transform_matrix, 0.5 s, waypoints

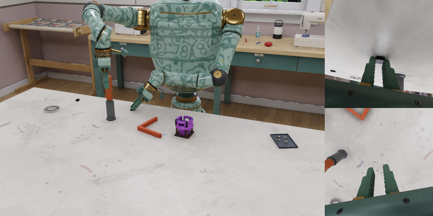R 595 -270 242, 1 1 -100, 95 32 1, 18. L 302 -241 16, 22 -63 -74, 94 33 0, 15. Base. Camera 1846 183 705, -90 -16 -40, -17 99 -1
right matrix: -0.324 0.946 0.008 0.595 0.946 0.324 0.007 -0.270 0.004 0.010 -1.000 0.242; gripper: 0.018
left matrix: -0.250 0.943 0.220 0.302 0.701 0.333 -0.630 -0.241 -0.668 -0.003 -0.745 0.016; gripper: 0.015
base: 0.000 0.000 0.000

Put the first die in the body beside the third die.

right matrix: -0.324 0.946 0.006 0.595 0.946 0.324 0.006 -0.270 0.004 0.007 -1.000 0.242
left matrix: -0.083 0.964 0.252 0.322 0.751 0.227 -0.620 -0.219 -0.655 0.138 -0.743 0.034; gripper: 0.000
